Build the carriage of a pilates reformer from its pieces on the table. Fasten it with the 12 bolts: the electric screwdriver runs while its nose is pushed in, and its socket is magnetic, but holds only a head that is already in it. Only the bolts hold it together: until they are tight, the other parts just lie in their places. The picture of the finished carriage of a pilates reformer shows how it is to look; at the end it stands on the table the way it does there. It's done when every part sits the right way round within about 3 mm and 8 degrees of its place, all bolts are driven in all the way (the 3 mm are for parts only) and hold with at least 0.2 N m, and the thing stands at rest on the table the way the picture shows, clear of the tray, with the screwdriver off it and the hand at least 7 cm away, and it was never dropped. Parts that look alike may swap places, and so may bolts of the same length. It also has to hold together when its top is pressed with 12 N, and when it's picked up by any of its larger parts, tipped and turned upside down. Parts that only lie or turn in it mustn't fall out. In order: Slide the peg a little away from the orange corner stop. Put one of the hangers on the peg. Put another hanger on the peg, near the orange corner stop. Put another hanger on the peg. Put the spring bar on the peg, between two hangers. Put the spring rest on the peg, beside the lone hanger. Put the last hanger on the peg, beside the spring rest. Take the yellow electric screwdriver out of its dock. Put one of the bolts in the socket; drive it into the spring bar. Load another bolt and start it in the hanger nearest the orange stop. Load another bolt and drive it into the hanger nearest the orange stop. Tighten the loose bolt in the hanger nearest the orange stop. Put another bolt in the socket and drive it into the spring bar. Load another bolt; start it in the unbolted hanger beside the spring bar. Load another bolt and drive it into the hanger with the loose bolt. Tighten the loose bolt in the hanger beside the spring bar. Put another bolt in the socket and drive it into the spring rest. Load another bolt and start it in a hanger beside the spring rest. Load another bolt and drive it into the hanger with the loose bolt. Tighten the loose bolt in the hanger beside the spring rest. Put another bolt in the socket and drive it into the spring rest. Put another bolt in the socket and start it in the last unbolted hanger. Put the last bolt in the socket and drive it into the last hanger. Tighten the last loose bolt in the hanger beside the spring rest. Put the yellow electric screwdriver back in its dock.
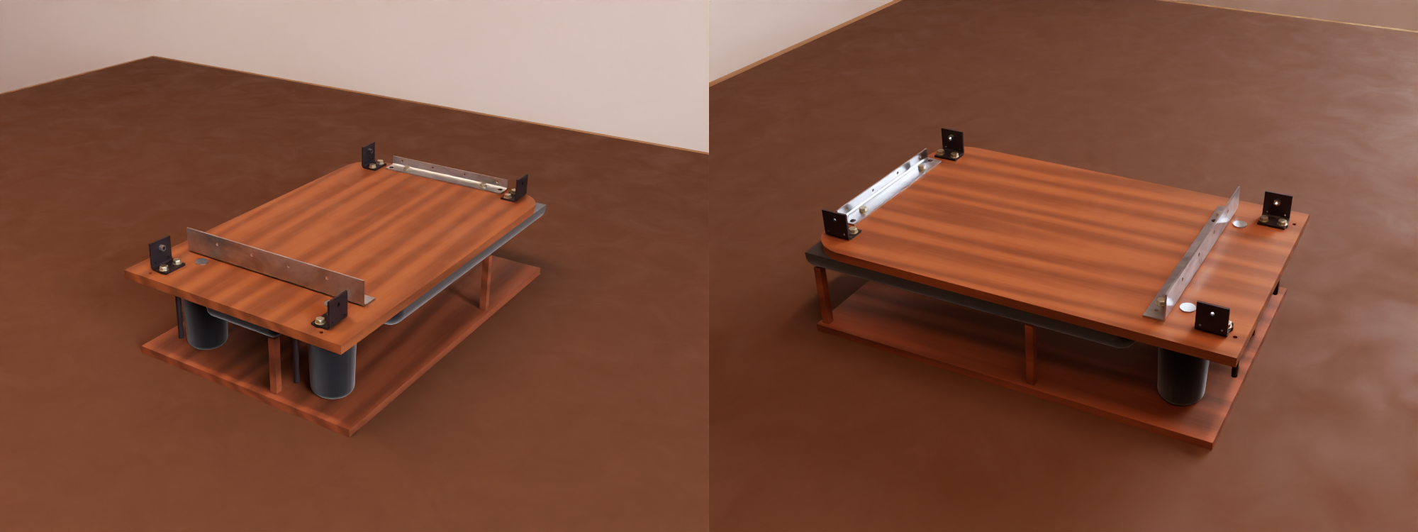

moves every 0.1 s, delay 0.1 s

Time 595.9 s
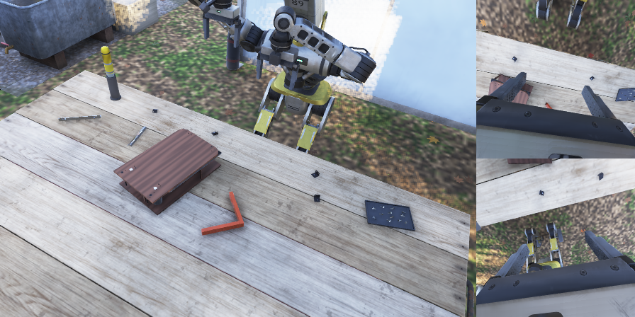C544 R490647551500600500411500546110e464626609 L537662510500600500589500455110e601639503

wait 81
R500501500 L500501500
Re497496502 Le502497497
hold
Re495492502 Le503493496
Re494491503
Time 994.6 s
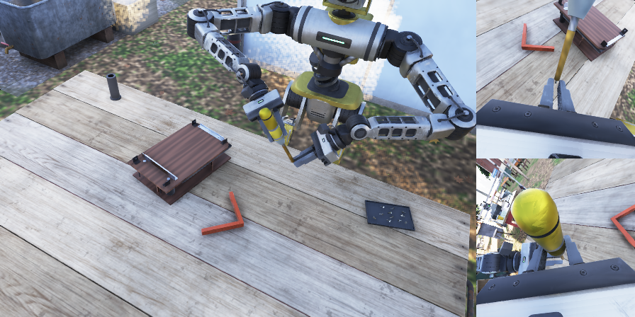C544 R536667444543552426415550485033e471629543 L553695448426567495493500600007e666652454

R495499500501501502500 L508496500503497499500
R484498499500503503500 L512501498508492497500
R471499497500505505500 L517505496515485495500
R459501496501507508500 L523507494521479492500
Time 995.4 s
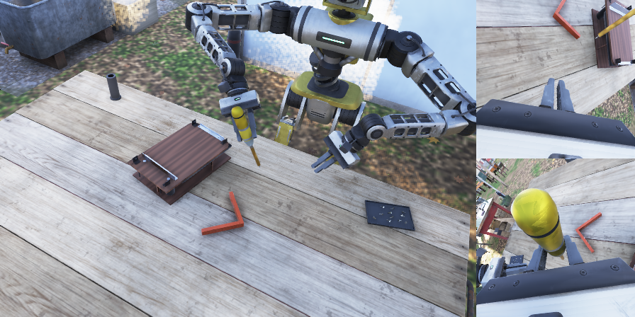C544 R508668442518560422406533503033e469625550 L572699443441581495441462571008e676649457

R449500498502509509500 L531510489520470491500
R449499497502509509500 L532510489519469490500e510493503
R450497498502509510500e500494502 L532509489518468490500
R449497500502510510500 L532508489516467491500
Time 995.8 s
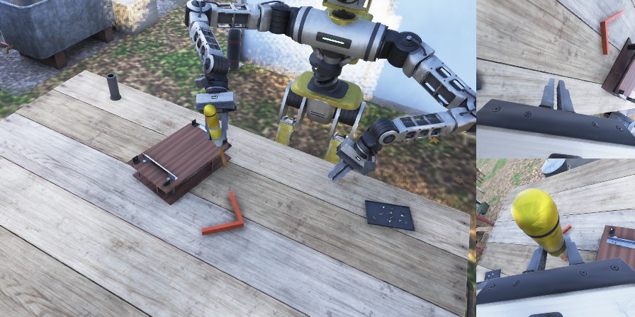C544 R485668441499564423403519517033e469624552 L586704438456590496412458523008e680647459

R448496499502510509500 L531508490515467491500
R446499498502509509500 L530509490514467490500
R451500498502508509500e502497495 L530508490513466490500
R460504500502508508500 L531508491511465490500
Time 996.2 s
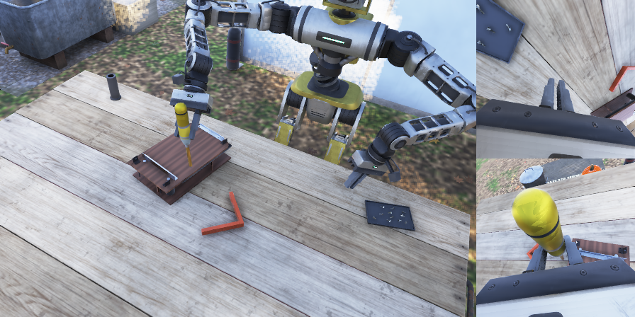C544 R462668440480565427405505531033e469623552 L600707434471596497410471468008e683646461

R474508500501506506500 L532507491510465490500e505495503
R489514499 L532506490508464490500
R499516499 L532507489507464490500
R502512500 L531508490506464490500
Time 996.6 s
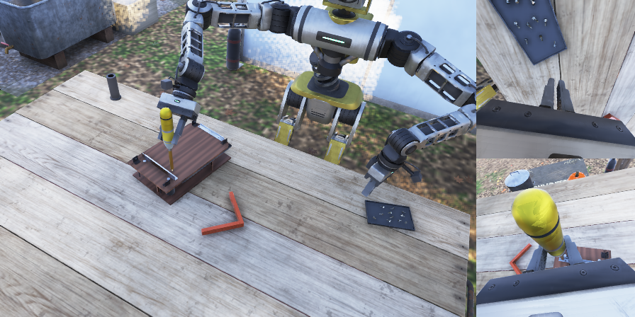C544 R455673440472565429407500536033e469623550 L612710430485599498433488427008e685644462

R501507501 L529508491504466490500
R500504501 L527511493502469490500
L520516494501477493500
R501500500 L510522496500489497500
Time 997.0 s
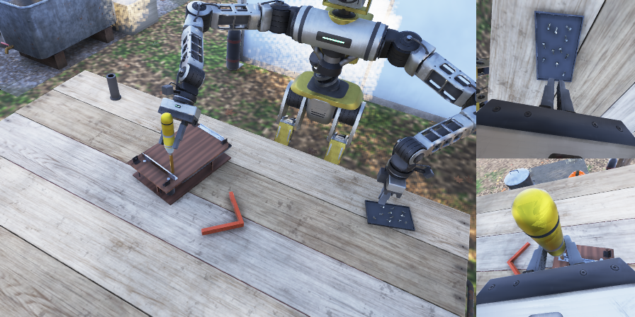C544 R455676440472565429407500536033e469625549 L625714427499600499475499403008e686645463

L503522499
L499517500
L499512500
L500507500
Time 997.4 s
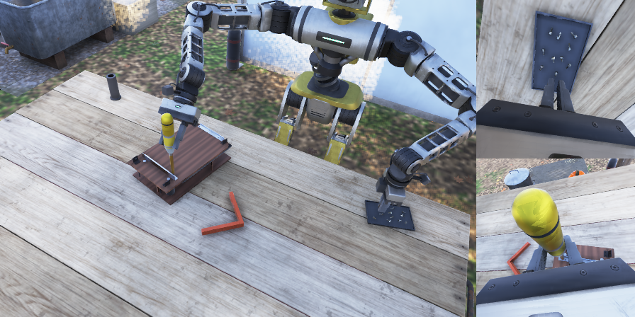C544 R456676440472565429407500536033e469625549 L626723426501600499480500402008e684648463

L501503500
L500501500
hold
hold
hold
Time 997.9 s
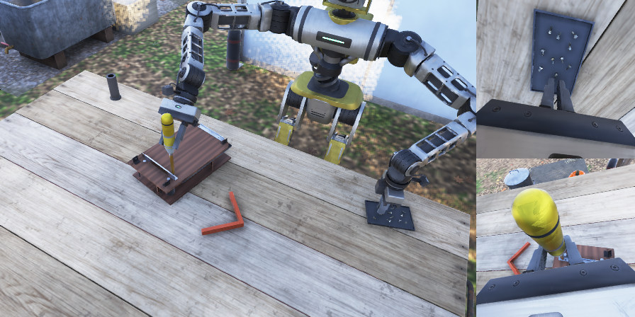C544 R456676440472565429407500536033e469625549 L626724426501600499480499402008e684648463

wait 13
R500500500
R500502500
R500503499
R499503499
R499502499
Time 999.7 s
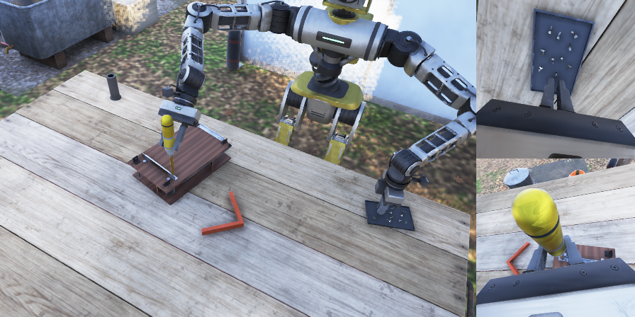C544 R455678439473565429407500536033e469626549 L626724426501600499480499402008e684648463

R500501500
hold
R500500501
R500501501
R500502501
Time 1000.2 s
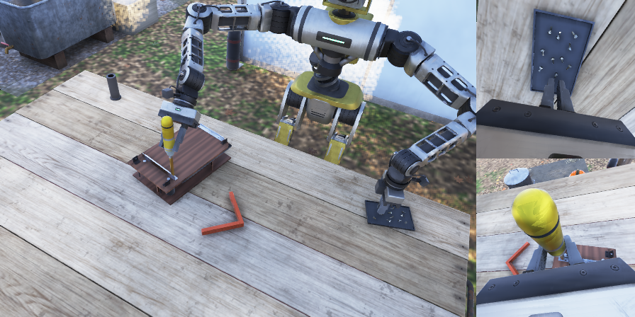C544 R455678439473565429407500536033e469627549 L626724426501600499480499402008e684648463

hold
hold
R500503501
hold
hold
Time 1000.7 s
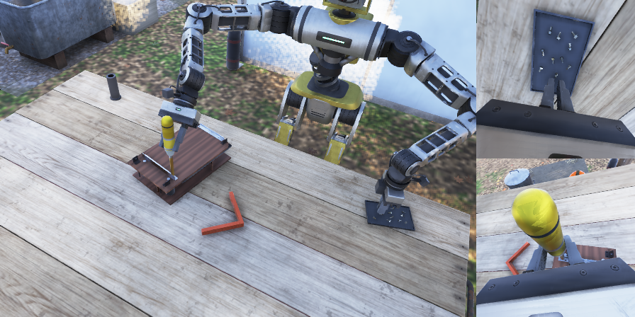C544 R456678439472564428407500536033e469627549 L626724426501600499480499402008e684648463

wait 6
R500502499
R500501498
R500500499
R500499500
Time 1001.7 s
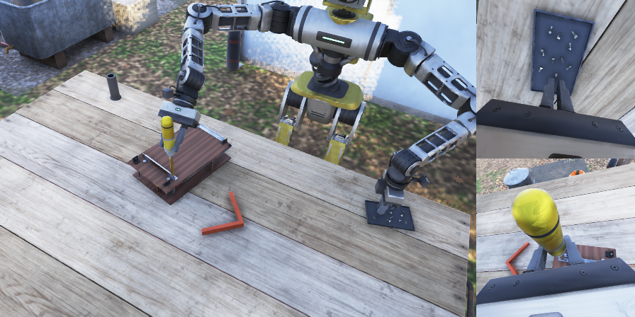C544 R456678439472565429407500536033e469627548 L626724426501600499480499402008e684648463

R499499501
hold
R500499501
hold
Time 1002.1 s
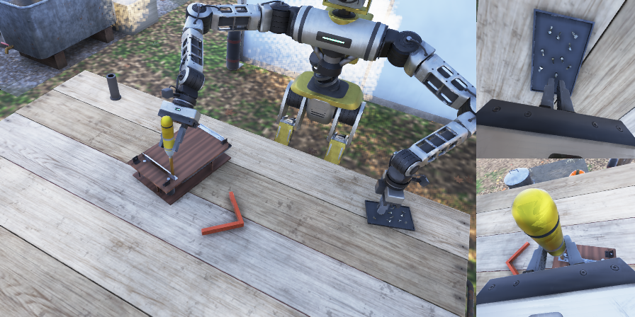C544 R455678439473565429407500536033e469627549 L626724426501600499480499402008e684648463

R501500501
R500501501
hold
R500502500
hold
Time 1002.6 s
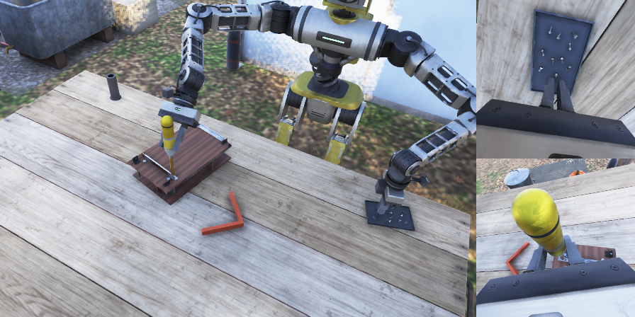C544 R455678439472564429407500536033e469627549 L626724426501600499480499402008e684648463

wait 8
R500501500
R500500500
hold
R500499500
hold
hold
hold
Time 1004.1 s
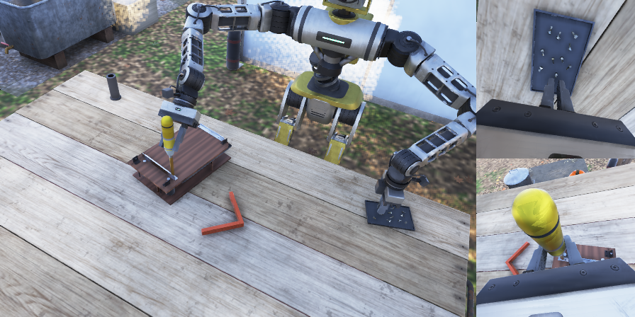C544 R455679440472565429407500536033e469627549 L626724426501600499480500402008e684648463

hold
hold
hold
hold
hold
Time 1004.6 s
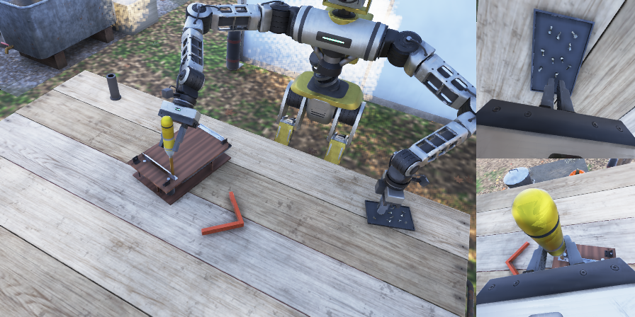C544 R455678439472565429407500536033e469627549 L626724426501600499480499402008e684648463

R501498501
R501499501
R500500501
R500501500
R500501500
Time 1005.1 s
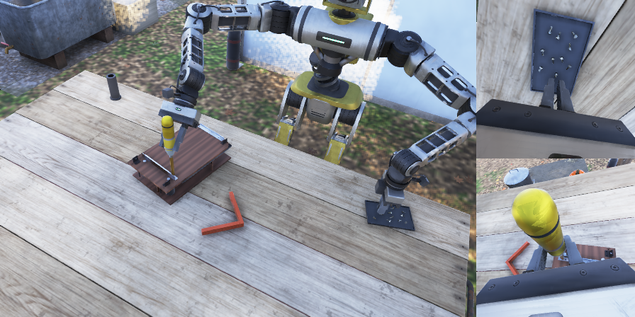C544 R455679440472565429407500536033e469627549 L626724426501600499480499402008e684648463

R500501500
R500501501
hold
hold
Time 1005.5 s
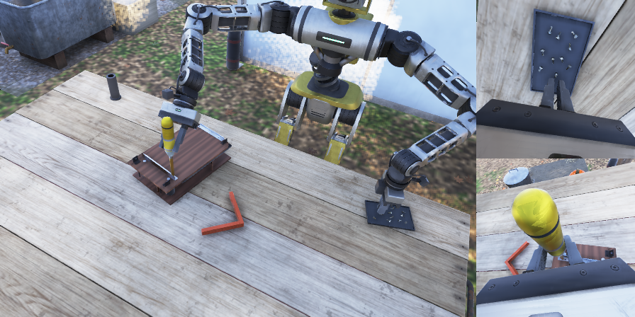C544 R455679440472565429407500536033e469627549 L626724426501600499480499402008e684648463

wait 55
L500502501
R500501500 L499507501
R500503500 L499510501501501501500
R500503500 L500507501
